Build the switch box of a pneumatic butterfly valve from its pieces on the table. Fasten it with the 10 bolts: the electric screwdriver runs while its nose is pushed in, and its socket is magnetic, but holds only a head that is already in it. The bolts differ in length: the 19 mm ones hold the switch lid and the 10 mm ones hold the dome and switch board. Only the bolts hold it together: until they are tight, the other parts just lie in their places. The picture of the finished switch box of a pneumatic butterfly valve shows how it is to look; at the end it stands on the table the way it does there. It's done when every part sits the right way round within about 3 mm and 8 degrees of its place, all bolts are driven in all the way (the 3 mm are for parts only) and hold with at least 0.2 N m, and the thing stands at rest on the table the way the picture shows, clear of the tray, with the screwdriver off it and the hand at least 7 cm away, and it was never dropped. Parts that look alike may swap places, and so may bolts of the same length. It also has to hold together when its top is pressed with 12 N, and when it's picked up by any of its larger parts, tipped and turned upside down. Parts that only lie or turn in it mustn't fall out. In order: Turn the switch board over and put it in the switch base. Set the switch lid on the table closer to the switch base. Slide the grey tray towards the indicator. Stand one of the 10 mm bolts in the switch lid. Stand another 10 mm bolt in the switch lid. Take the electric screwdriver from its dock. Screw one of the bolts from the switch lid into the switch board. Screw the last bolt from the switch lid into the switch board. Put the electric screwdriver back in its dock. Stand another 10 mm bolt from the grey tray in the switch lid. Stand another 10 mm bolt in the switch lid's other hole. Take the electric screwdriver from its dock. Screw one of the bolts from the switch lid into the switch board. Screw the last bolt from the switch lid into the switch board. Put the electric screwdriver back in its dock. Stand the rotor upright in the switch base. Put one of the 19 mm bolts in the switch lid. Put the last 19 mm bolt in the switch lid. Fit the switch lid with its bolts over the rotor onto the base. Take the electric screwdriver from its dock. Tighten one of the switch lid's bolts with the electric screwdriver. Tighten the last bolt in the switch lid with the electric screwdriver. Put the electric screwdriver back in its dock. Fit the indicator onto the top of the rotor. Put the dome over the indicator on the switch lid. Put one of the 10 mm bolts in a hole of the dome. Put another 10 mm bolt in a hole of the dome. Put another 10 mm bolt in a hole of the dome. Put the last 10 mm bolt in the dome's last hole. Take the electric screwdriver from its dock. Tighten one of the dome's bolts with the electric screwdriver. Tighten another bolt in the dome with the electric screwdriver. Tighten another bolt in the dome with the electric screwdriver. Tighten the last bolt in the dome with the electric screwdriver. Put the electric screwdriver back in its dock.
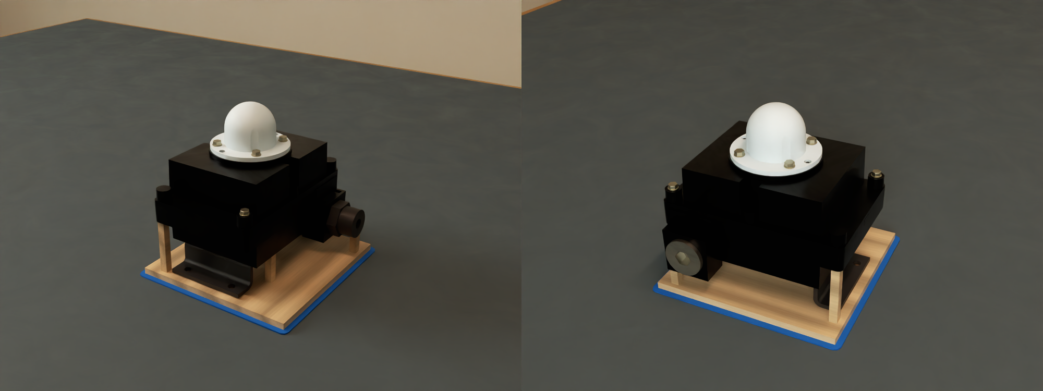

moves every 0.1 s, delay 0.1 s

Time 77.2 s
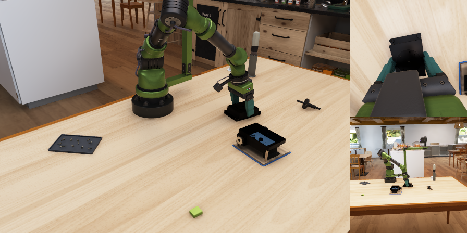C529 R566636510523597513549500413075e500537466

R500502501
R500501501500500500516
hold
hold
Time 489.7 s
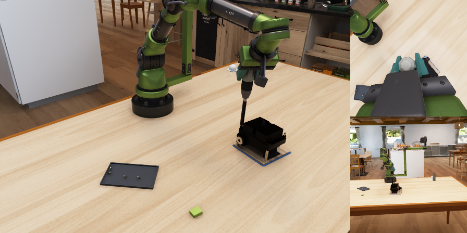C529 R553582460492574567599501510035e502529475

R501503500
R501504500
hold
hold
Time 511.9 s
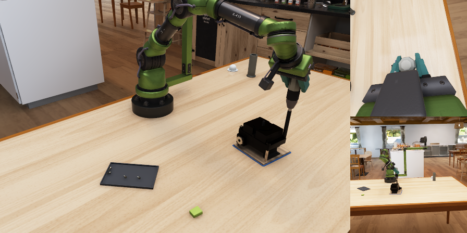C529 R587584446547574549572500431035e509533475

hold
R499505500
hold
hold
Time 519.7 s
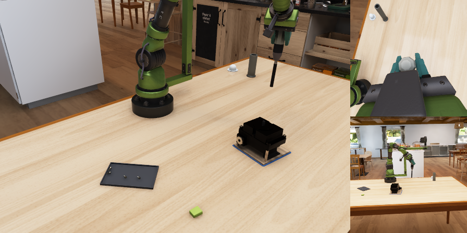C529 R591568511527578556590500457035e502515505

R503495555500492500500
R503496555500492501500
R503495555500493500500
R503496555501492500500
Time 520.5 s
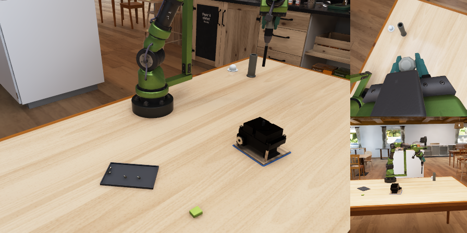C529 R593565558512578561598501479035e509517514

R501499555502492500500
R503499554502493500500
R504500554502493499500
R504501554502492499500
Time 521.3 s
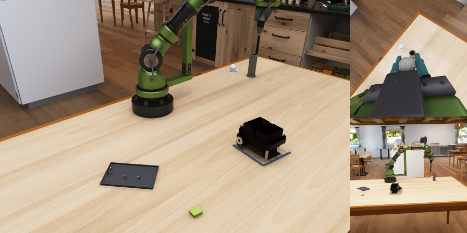C529 R595566605497576565600501502035e528530531

R502512534502496500500e516525521
R501518522501498500500e511516507
R501524511501499500500
R501530503
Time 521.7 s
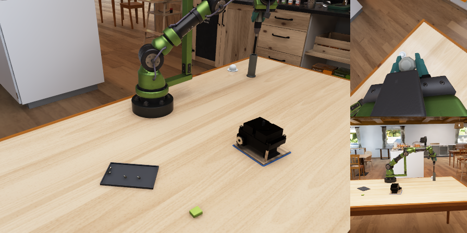C529 R596572621493574567600501509035e535540540

R501536499
R500537498
R500535499
R500529500
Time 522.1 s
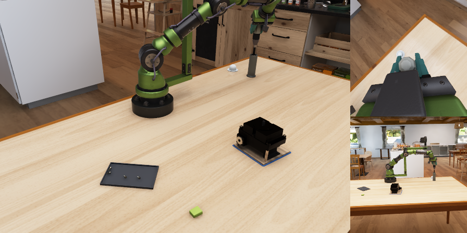C529 R596586622493574567600501510035e536541538

R500523500e504505497
R500514499
R499506499
R499502500
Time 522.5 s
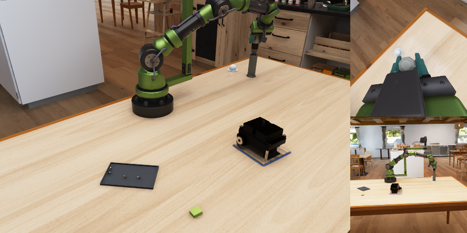C529 R596597622493574567600501510035e538543537

hold
hold
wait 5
R500500500
R500502500
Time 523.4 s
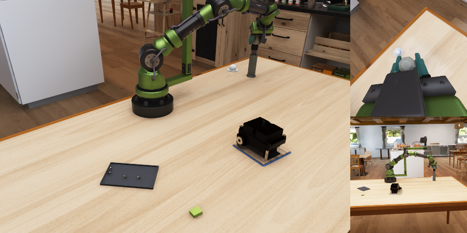C529 R596598622493574567600501510035e538543537

R500503500
R500503500
R500503500
hold
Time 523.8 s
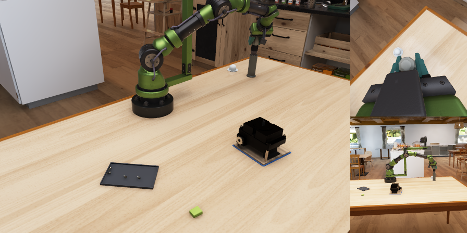C529 R596599622493574567600501510035e538543537

R500501500
R499501500500500500517
hold
hold
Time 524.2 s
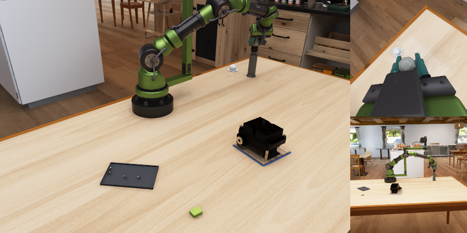C529 R596600622493574567600500510035e538543537

hold
hold
hold
hold
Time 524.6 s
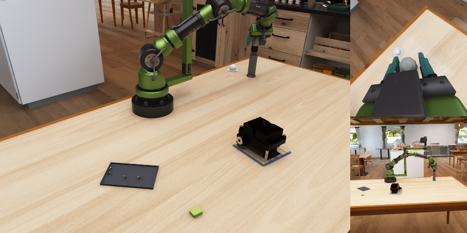C529 R596600622493574567600501510052e538543537

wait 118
R500498500
R500494500
R500487500
R500477500
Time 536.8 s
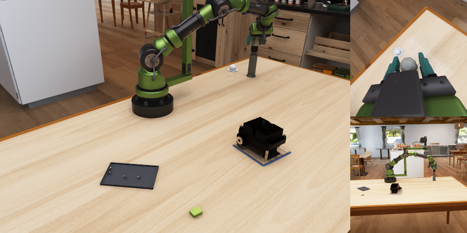C529 R596598622493574567600501510052e538543537

R500468499
R500462498
R502462494499500500500
R505469486499501500500
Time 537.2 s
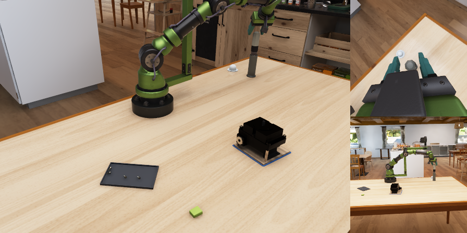C529 R596584621493574567600501510052e536540538

R508479477498502501500e501497489
R512492465497504502500
R514503456497505503484
R516509451497505503500
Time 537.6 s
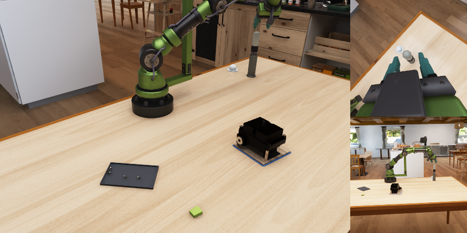C529 R600577609495576565600503505052e535538534

R516511449497505502500
R514510448497505502500
R511509447496506502500
R509509447496506502500e498497477
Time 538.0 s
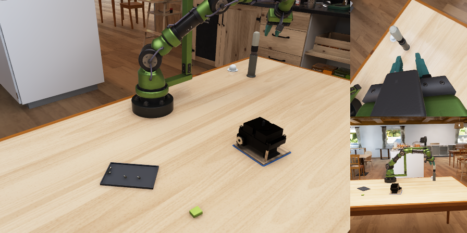C529 R606581587497579561600506497036e535537525

R507509448496505502500
R506511447496505502500
R504512446497506502500
R503511445497506502500
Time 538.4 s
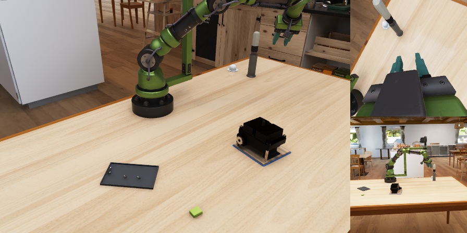C529 R610585564500582557599508488036e534535516

R502510444497506502500
R499511445497505502500e495500478
R496513445496505502500
R495513446496506502500
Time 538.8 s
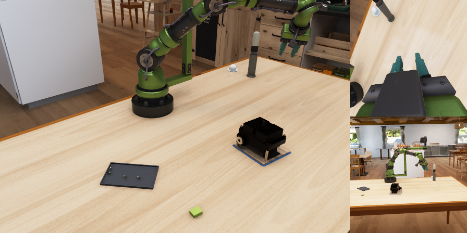C529 R610590540502584554597511480036e532534506

R495512446497506502500
R494511447497506501500
R493511447497506501500e493502480
R491511448497506501500
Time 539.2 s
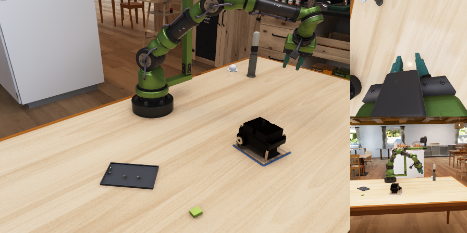C529 R608595517505587549595511470036e529534499

R489511448497505502500
R487510448497506501500
R485510448497506501500
R483509449497506501500
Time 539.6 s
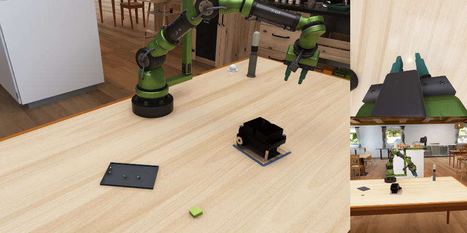C529 R603600494508589545592512461036e525535491

R482509450497506501500
R481510451497506501500e490504482
R480511451498506501500
R479511451498506501500
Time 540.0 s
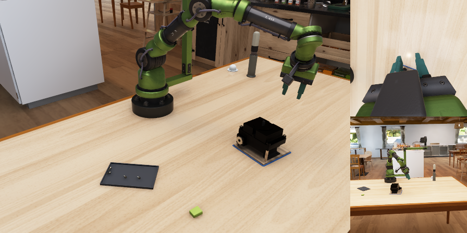C529 R595604473510591541588511453036e521535484

R477512451497506501500
R475512451497506501500
R473512451497506501500e488507482
R472511453497507500500
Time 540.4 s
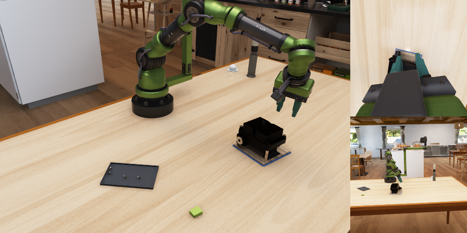C529 R585609451512592537583511445036e518538477

R470511454498507500500
R468512456498506501500
R467512457498506501500
R466512458497506500500e484507484
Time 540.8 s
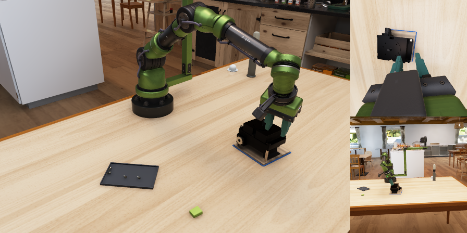C529 R572614432515593533577509437036e513541470

R464513460497507500500
R464512461498507500500
R463512462498506500500
R462513463498506500500
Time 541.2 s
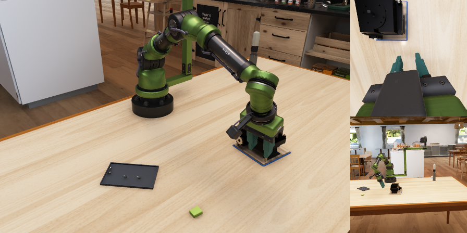C529 R557619414518594528570507429036e506545463

R460513464498507500500e481512484
R459513465497507500500
R459513466497507500500
R459515468498507499500
